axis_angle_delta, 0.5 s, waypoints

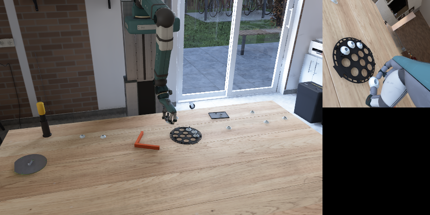R 436 49 65, 10 -20 -98, 92 39 1, 13, tips 17 28 107, 17 67 107, 7 45 63. Base. Camera 1682 -269 803, -87 20 -45, 22 97 -1

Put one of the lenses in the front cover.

position: -0.4 8.0 -2.9; rotation: -0.14 -0.06 0.99 15.0; gripper: 0.0; thumb: 0.0 0.6 -0.2; index: 0.0 -0.6 -0.2; middle: 0.0 0.0 0.0
